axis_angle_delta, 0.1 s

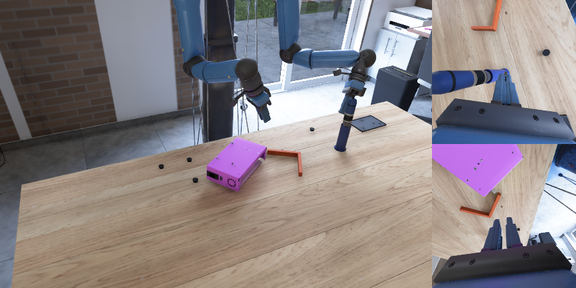R 420 -32 929, -2 41 -91, -100 -6 -1, 14. L 449 316 901, 26 -48 -84, -78 41 -48, 2. Base. Camera 1356 -606 1547, -77 31 -56, 37 93 0

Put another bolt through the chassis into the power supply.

right position: 0.1 1.6 1.1; rotation: 0.94 0.20 0.27 1.9; gripper: 1.4
left position: -0.8 -3.9 3.5; rotation: -0.83 0.33 0.45 9.0; gripper: 0.0
base: 0.0 0.0 0.0
